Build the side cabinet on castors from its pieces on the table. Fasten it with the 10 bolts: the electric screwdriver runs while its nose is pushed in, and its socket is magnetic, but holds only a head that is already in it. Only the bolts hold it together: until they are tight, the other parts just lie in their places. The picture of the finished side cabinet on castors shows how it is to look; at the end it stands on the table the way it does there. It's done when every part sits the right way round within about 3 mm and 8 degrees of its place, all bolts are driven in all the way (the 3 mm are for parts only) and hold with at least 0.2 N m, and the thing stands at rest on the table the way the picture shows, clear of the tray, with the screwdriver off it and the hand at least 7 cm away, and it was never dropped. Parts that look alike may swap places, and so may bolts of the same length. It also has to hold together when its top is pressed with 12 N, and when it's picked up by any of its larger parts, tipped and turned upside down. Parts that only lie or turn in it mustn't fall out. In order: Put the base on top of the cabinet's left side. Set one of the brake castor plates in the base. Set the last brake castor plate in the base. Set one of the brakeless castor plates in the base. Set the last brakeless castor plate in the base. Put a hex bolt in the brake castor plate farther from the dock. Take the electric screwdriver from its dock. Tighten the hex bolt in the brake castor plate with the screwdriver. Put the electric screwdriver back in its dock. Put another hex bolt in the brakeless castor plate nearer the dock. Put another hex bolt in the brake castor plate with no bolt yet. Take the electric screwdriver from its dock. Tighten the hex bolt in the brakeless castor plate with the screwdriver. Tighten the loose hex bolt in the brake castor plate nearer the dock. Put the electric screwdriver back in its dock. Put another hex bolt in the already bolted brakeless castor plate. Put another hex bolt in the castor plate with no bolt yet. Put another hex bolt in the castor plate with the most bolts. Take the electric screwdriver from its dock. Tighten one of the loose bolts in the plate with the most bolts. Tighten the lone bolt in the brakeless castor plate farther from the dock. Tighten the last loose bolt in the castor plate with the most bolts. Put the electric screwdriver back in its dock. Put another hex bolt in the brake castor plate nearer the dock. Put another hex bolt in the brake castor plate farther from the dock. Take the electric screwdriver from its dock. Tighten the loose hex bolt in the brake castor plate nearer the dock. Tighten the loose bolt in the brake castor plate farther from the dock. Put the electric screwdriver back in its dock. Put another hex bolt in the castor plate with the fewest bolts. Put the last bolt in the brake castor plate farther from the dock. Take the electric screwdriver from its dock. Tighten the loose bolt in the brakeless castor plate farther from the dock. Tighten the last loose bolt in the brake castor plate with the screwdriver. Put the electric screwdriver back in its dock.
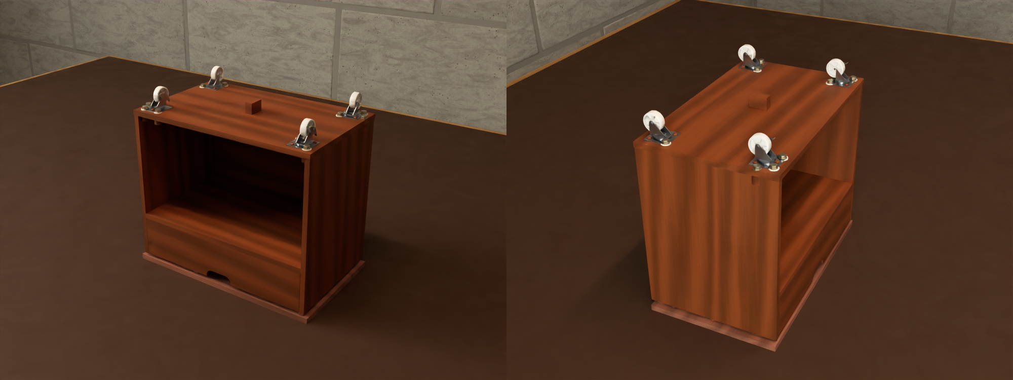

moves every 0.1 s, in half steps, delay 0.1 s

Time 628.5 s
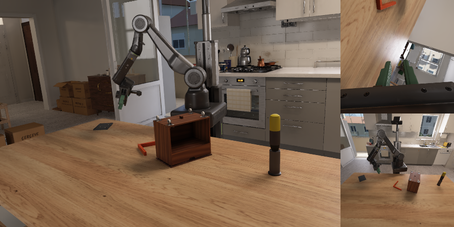C512 R424574646488540409525413459024e464462683

R478510531490530480500
R478510531493528479500
R480508532490528480500
R479508534489530481500
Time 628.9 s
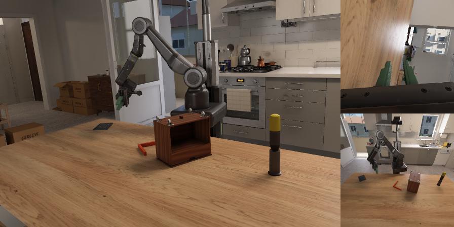C512 R419576653474537411502408462024e463465690

R479510534489530481500
R480510532489528481500
R477510533488528480500
R477510533488528480500
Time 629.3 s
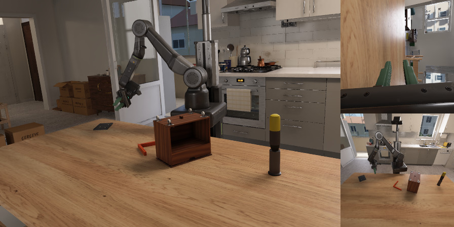C512 R415578661459533415481406472024e462467696

R477510533486528482500
R478510531486528482500
R477512533486530482500
R477512533486530482500
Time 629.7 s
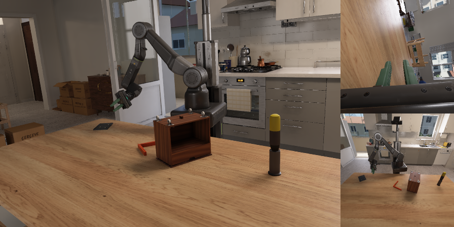C512 R409580668446532422462408489024e462470701

R479514534485528483500
R479512534484528485500
R477512533484528485500
R478514531485528483500
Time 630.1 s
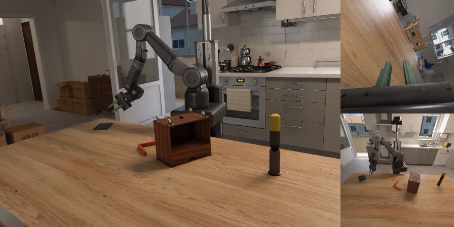C512 R404583676434530431451414509024e462473706

R478514531484530485500
R480512532483530487500
R479514534481528485500
R479516534481528485500
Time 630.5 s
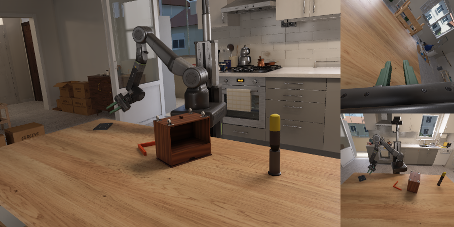C512 R399586683424530443445423532024e461476709

R480514532483528487500
R480514532481528488500
R480516532481530488500
R480516532481530488500
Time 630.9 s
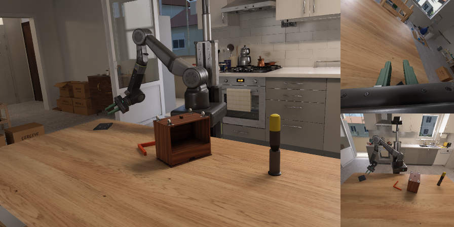C512 R394590691416531455447435554024e460479712

R480514532480528490500
R482516529482526491500
R489510517489518494500
hold
